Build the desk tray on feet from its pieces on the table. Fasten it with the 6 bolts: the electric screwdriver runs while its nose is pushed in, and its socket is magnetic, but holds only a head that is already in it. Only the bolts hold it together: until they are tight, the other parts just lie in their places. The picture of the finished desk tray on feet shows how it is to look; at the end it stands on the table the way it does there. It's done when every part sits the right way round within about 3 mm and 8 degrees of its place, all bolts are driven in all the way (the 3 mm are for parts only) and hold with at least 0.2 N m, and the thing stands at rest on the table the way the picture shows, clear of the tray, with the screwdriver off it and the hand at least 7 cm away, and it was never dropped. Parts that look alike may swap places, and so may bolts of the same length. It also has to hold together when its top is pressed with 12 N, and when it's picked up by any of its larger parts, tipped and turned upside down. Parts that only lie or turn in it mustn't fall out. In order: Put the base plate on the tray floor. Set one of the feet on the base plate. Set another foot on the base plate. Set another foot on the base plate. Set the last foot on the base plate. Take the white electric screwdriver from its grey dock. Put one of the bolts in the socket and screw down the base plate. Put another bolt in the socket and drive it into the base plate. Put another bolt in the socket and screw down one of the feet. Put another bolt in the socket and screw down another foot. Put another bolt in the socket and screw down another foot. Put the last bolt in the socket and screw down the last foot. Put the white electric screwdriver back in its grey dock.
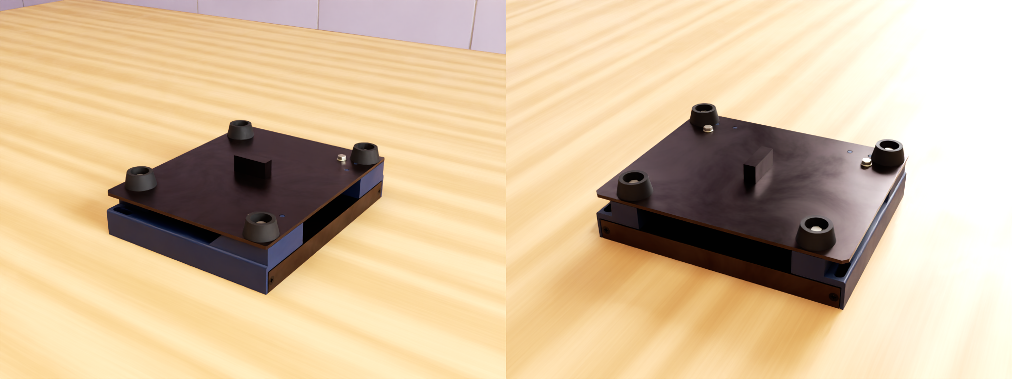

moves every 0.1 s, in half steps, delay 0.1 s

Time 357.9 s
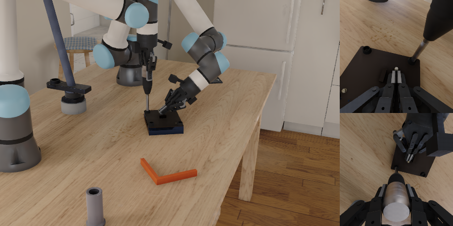C523 R481618615500600500542500409037 L497652610426563479464488592002

R501476498
R501464498
R502464501 L502500501
R503472503500502500500 L503492503
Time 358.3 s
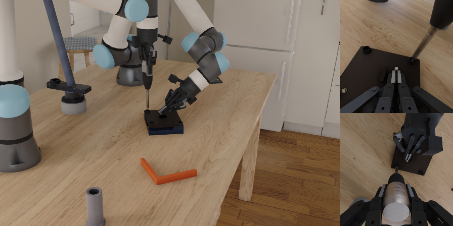C523 R482613615500600500542499409037 L497652610426563479464488592002

R511478502500506500500 L510480506
R524480505500510500500 L519468511500498500500
R542480510500518500500 L533462521497494503500
R559476514500526500500 L549462529495490503500
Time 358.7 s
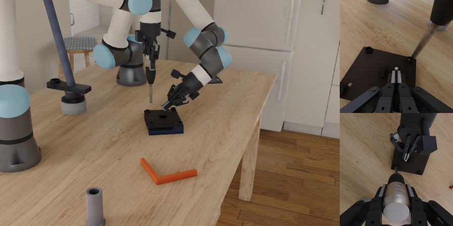C523 R486608616500600499536499407037 L500647612426564478462488592002

R572472518500532500500 L562468541492486506500
R579468519500534500500 L571474552489482506500
R582468521500534500500 L579480559489480506500
R582470521501534498500 L582482561488480505500
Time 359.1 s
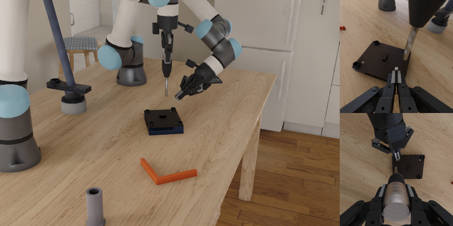C523 R502602620500600499512499401037 L514640622427559464451493587002

R576474519501534498500 L573486553489480504500
R571476517501532498500 L554496539490482502500
R562482514500528500500 L530508521493486502500
R546492511500520500500 L504518501496492502500
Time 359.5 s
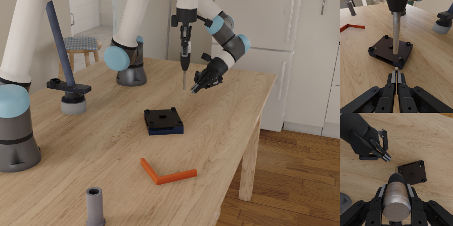C523 R518596624500600500487500401037 L528638632432554449439498579002

R529502507500512497500 L489520488497496500500
R513506503500506497500 L482520484
R503504503 L484514488
L491506495
